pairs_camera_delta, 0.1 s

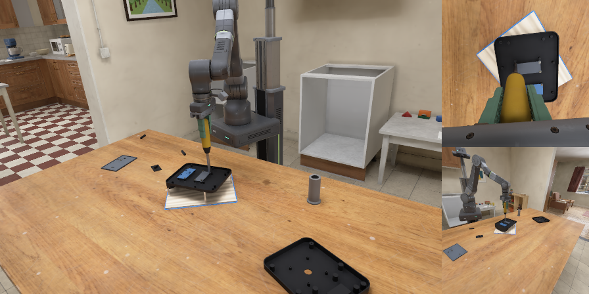R -56 -53 1135, 6 91 40, -44 39 -81, 34. Base. Camera 630, -8 -91 -40

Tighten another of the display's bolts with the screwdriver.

position x=+0 y=-1 z=+0 rotation rx=+0.2 ry=+0.0 rz=-0.1 grip=-34
